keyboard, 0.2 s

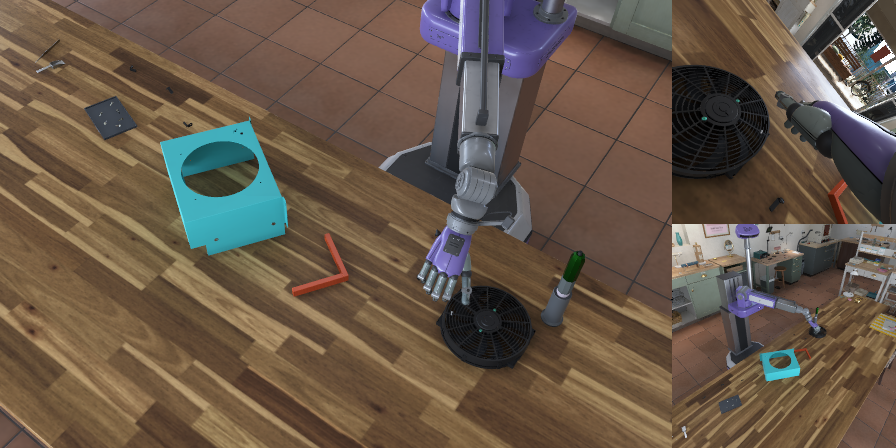R 241 1263 870, -6 100 3, -42 0 -91, 0, tips 64 95 80, 23 88 110, 4 92 116, -14 87 111, -33 77 96. Base. Camera 1344, 0 77 63, 100 0 0

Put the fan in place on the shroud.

> d24 f3 s34 q5
